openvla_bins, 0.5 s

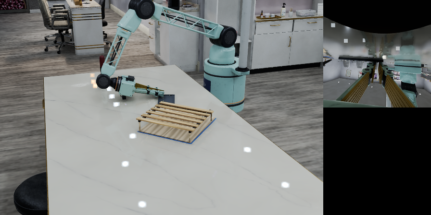R -10 -88 2237, 96 19 18, -8 -44 89, 11. Base. Camera 786, -1 -93 -38

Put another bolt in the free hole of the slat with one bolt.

128 128 128 129 128 127 0 128 128 128
